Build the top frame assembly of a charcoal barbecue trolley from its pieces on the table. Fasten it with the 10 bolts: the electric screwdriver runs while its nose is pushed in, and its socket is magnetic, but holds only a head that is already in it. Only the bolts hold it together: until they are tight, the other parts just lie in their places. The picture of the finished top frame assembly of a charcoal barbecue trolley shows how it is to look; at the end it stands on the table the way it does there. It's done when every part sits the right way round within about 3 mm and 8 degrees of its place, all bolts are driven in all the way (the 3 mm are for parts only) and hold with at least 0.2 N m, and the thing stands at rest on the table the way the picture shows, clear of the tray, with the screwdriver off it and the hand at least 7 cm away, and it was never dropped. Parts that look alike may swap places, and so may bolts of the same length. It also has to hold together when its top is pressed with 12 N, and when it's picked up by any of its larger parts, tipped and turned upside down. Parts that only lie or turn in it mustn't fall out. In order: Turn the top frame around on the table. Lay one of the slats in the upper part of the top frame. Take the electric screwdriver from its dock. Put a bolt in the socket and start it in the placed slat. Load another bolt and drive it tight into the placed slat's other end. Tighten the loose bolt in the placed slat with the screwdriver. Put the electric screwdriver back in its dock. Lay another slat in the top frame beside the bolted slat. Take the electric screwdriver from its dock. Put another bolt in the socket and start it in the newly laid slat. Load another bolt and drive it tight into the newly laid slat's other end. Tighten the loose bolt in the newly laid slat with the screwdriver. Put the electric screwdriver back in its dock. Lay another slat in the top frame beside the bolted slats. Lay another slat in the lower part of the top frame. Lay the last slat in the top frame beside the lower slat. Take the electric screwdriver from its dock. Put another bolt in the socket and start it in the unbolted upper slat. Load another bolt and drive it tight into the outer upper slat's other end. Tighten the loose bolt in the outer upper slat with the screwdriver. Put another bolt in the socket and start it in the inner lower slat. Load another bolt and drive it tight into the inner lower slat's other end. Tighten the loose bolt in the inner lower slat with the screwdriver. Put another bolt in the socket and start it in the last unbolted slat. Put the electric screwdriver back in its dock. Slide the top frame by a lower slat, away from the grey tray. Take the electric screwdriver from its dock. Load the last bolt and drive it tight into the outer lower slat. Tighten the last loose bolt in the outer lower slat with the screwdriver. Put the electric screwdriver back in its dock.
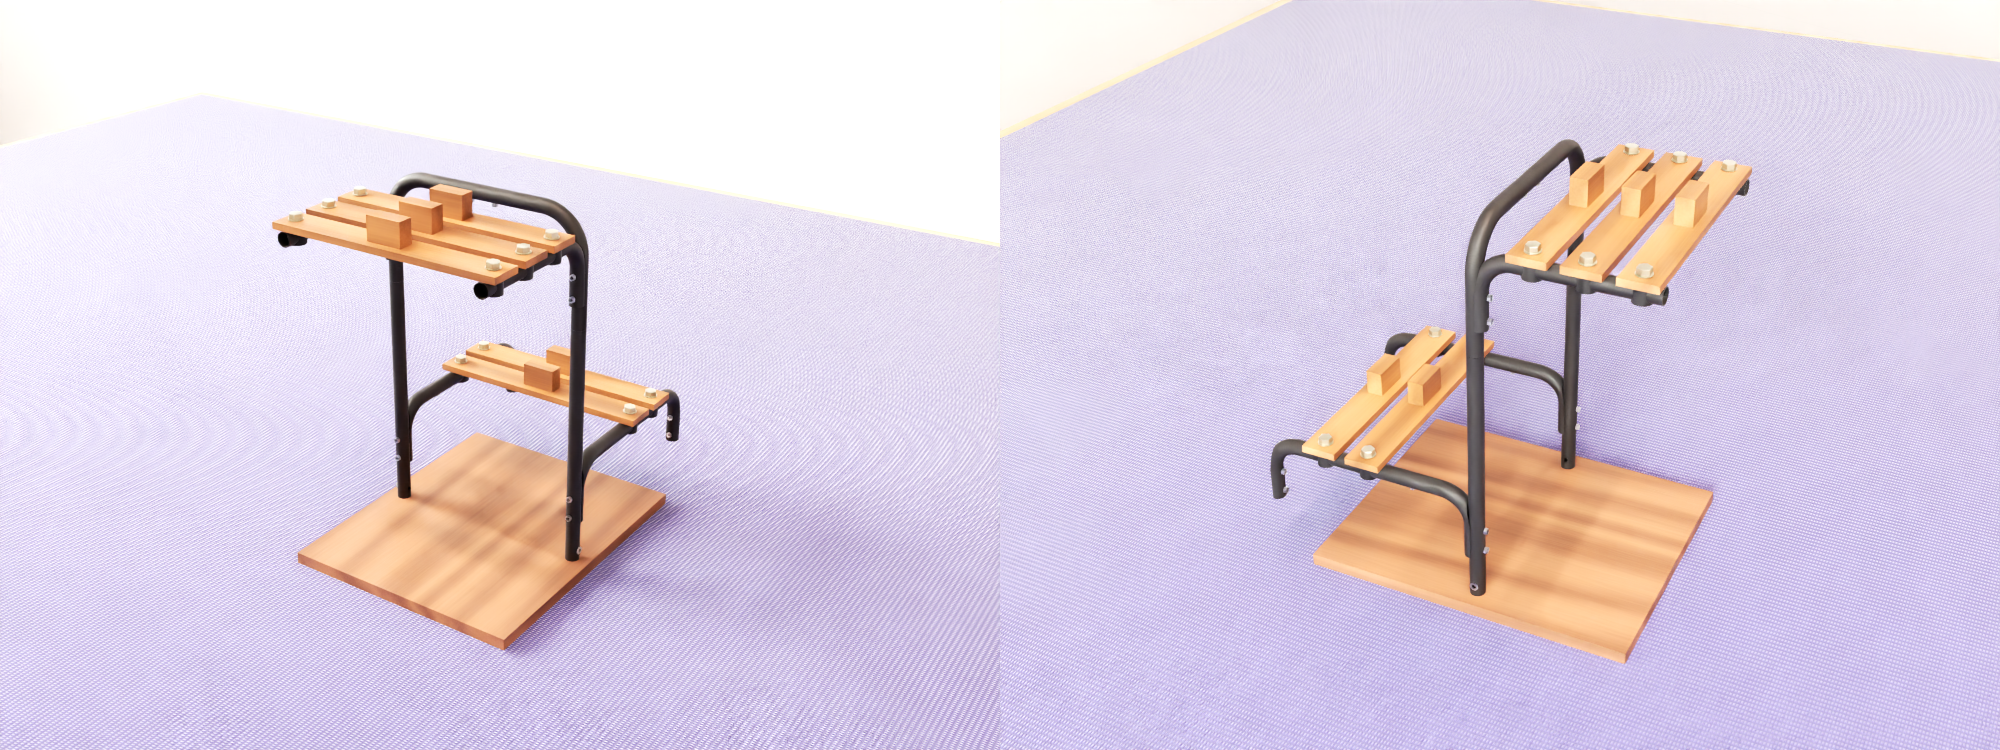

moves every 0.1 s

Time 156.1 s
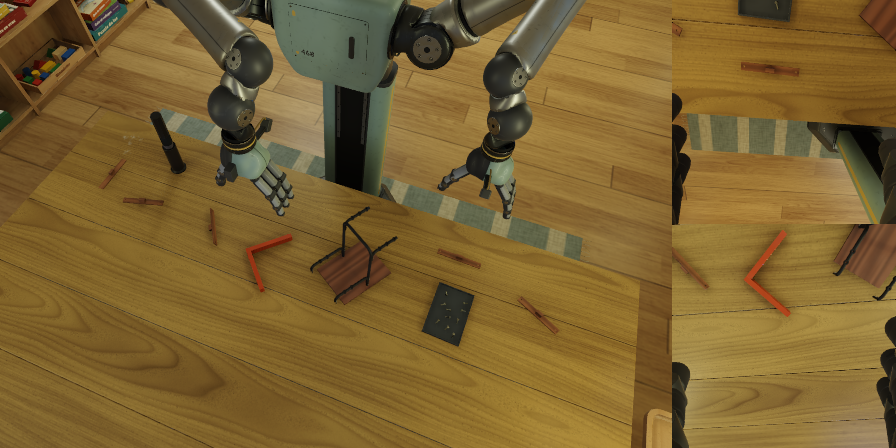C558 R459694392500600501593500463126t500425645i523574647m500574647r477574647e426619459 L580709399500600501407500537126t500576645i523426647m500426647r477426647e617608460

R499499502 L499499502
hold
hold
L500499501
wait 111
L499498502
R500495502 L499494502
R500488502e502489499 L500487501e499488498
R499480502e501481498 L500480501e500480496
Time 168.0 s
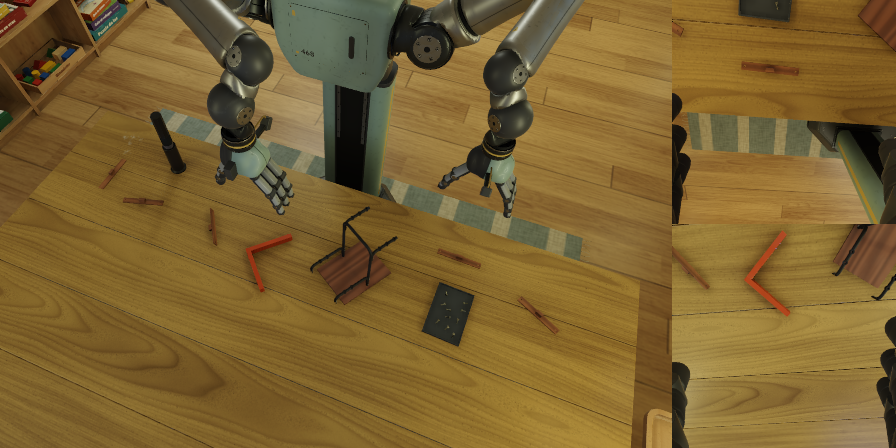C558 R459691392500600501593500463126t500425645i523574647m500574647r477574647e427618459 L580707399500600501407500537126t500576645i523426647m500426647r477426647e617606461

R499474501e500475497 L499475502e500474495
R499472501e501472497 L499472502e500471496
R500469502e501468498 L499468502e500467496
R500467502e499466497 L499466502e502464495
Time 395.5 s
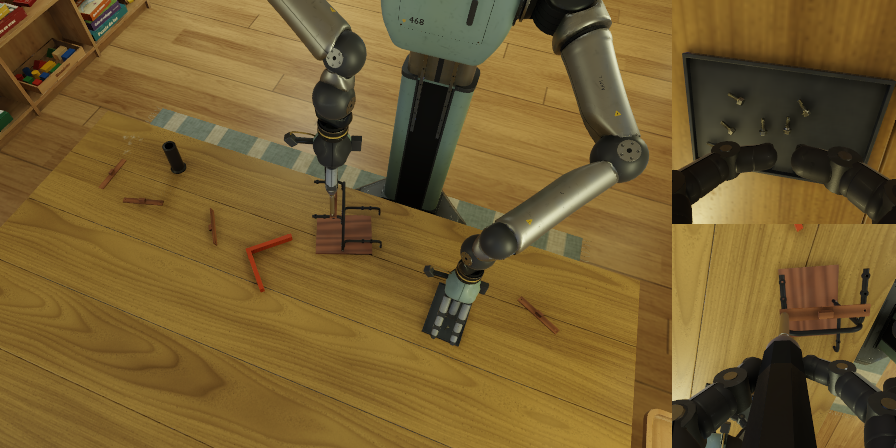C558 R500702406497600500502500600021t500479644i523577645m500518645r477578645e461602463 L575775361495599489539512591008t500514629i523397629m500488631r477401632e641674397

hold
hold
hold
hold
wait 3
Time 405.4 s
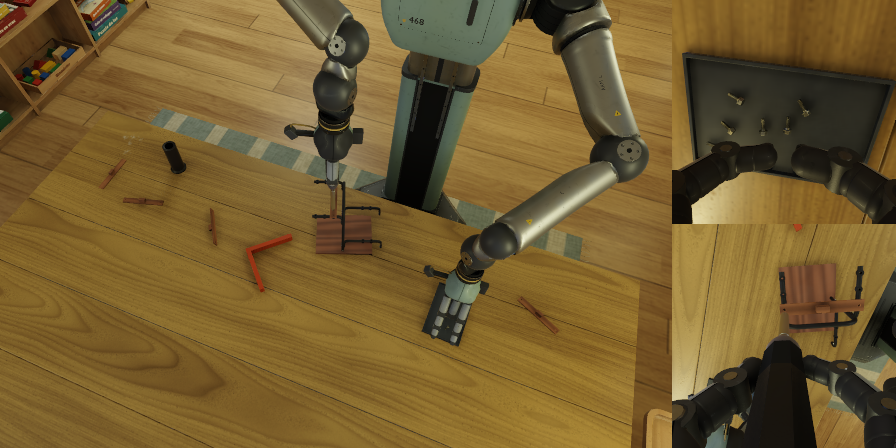C558 R500696406497600500502500600021t500479644i523577645m500518645r477578645e462600464 L575775361495599489539512591008t500514629i523397629m500488631r477401632e641674397

hold
hold
hold
hold
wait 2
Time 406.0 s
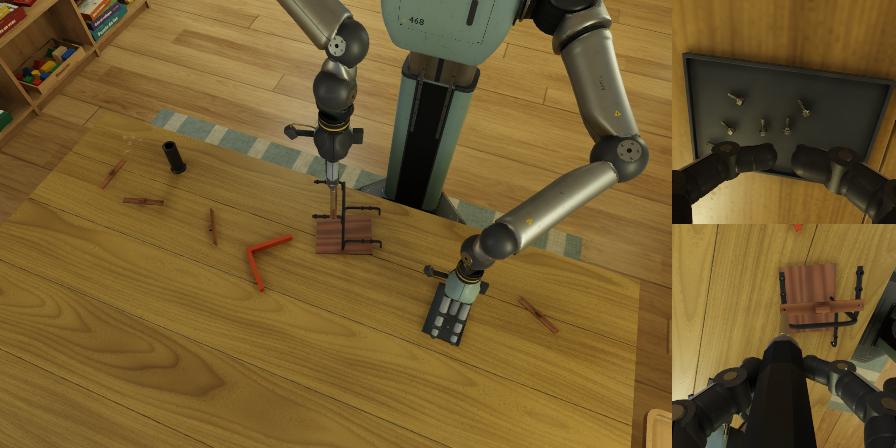C558 R500696406497600500502500600021t500479644i523577645m500518645r477578645e462600464 L575775361495599489539512591008t500514629i523397629m500488631r477401632e641674397

hold
hold
hold
hold
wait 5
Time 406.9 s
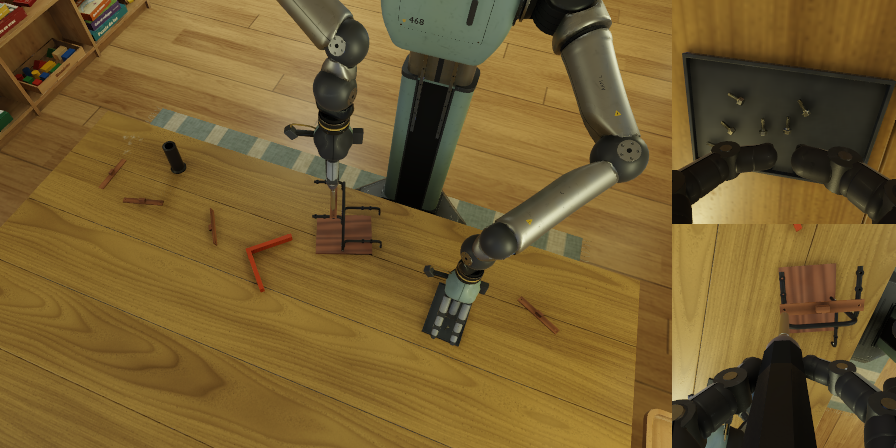C558 R500696406497600500502500600021t500479644i523577645m500518645r477578645e462600464 L575775361495599489539512591008t500514629i523397629m500488631r477401632e641674397

hold
hold
hold
hold
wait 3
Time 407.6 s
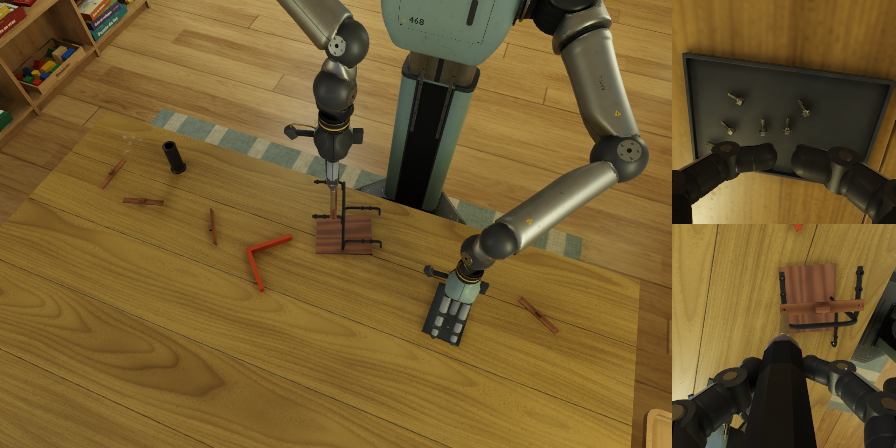C558 R500696406497600500502500600021t500479644i523577645m500518645r477578645e462600464 L575775361495599489539512591008t500514629i523397629m500488631r477401632e641674397

hold
hold
hold
hold
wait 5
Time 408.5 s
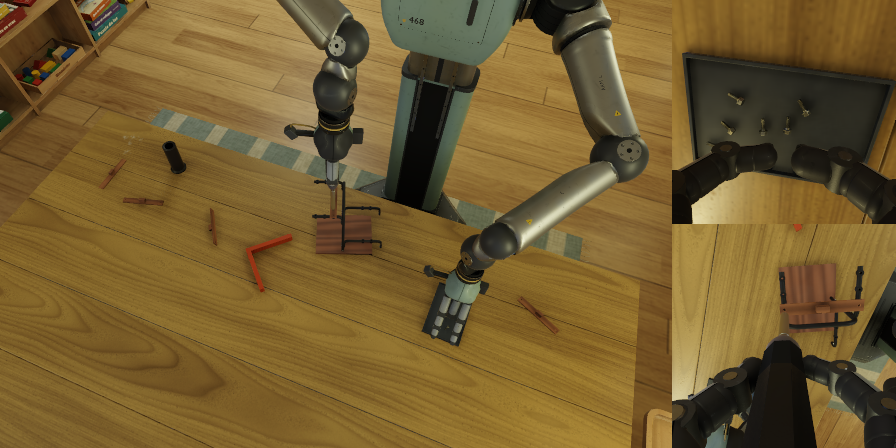C558 R500696406497600500502500600021t500479644i523577645m500518645r477578645e462600464 L575775361495599489539512591008t500514629i523397629m500488631r477401632e641674397

hold
hold
hold
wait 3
R500500501
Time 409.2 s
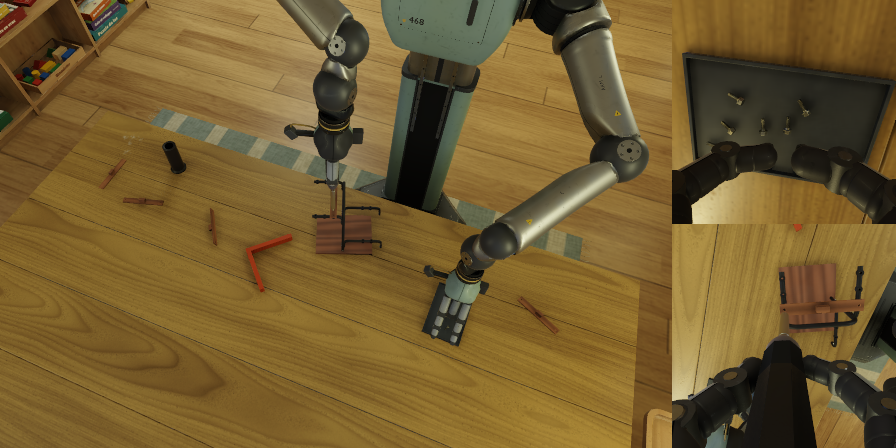C558 R500696406497600500502500600021t500479644i523577645m500518645r477578645e462600464 L575775361495599489539512591008t500514629i523397629m500488631r477401632e641674397

R500502501
R500505501
R499507501
R499506501
